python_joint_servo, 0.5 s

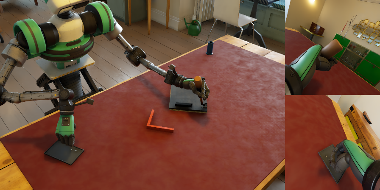R joints 44 56 -48 116 24 -93 85, 507 -276 801, 0 0 -100, 78 -63 0, 0, tips 17 41 106, 19 50 108, 6 44 64, -10 43 58, -22 41 52. L joints 38 27 -18 78 -31 -22 128, 755 299 919, 87 -42 -27, -49 -81 -32, 0, tips 14 -49 121, 24 -43 123, 5 -47 123, -9 -33 64, -21 -36 65. Torso joints 206. Base. Camera 1409 -653 1720, -62 54 -58, 66 75 0
right.servo_j([0.776, 0.971, -0.846, 2.033, 0.426, -1.621, 1.484])
right.gripper.move(0.000)
right.move_thumb(0.017, 0.041, 0.106)
right.move_index(0.019, 0.050, 0.108)
right.move_middle(0.006, 0.044, 0.064)
right.move_ring(-0.010, 0.043, 0.058)
right.move_little(-0.022, 0.041, 0.052)
left.servo_j([0.659, 0.471, -0.318, 1.366, -0.544, -0.382, 2.228])
left.gripper.move(0.000)
left.move_thumb(0.014, -0.049, 0.121)
left.move_index(0.024, -0.043, 0.123)
left.move_middle(0.005, -0.047, 0.123)
left.move_ring(-0.009, -0.033, 0.064)
left.move_little(-0.021, -0.036, 0.065)
torso.move(0.206)
base.move(0.000, 0.000, 0.000)

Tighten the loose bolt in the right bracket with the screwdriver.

right.servo_j([0.775, 0.972, -0.846, 2.033, 0.426, -1.620, 1.485])
right.move_thumb(0.020, 0.055, 0.097)
right.move_index(0.022, 0.037, 0.098)
right.move_little(-0.021, 0.041, 0.052)
left.servo_j([0.700, 0.544, -0.378, 1.431, -0.421, -0.460, 2.185])
left.move_thumb(0.008, -0.065, 0.112)
left.move_index(0.019, -0.034, 0.118)
left.move_middle(0.005, -0.034, 0.115)
left.move_ring(-0.009, -0.037, 0.060)
left.move_little(-0.021, -0.039, 0.059)
